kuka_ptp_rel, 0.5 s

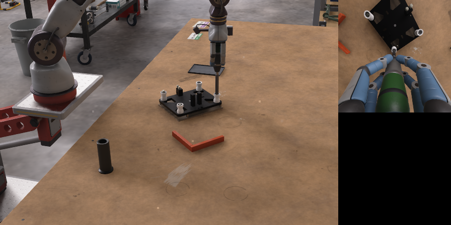R joints -22 36 88 0 56 -81, 861 233 194, 0 0 -100, -23 97 0, 5, tips 21 -11 145, 18 10 145, -18 4 145, -18 -7 145. Torso joints 380. Base. Camera 1272 -1524 928, -29 84 -46, 95 31 -4

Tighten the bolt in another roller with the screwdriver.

PTP_REL {A1 -0.04, A2 0.22, A3 0.44, A4 0.00, A5 -0.65, A6 0.04}
GRIP(0.0)
